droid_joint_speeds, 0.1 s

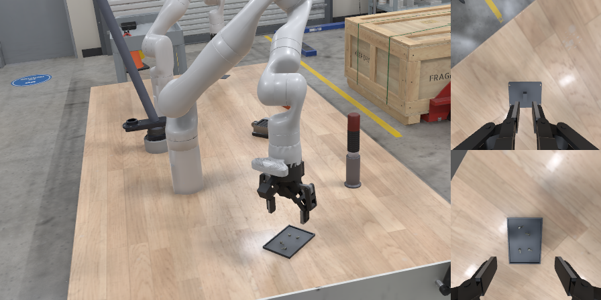R joints -20 49 68 112 -55 59 -28, 259 -694 82, 0 0 -100, -62 78 0, 85. L joints -39 46 26 87 -23 53 18, 374 760 75, 0 -1 -100, 81 -58 0, 20. Camera -45 -1741 753, 14 90 -41, 98 -20 -9

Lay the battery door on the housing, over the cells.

[0.00, 0.00, 0.00, 0.00, 0.00, 0.00, 0.00, 0.00, -0.04, 0.10, -0.07, 0.12, -0.06, -0.22, 0.07, 0.77]
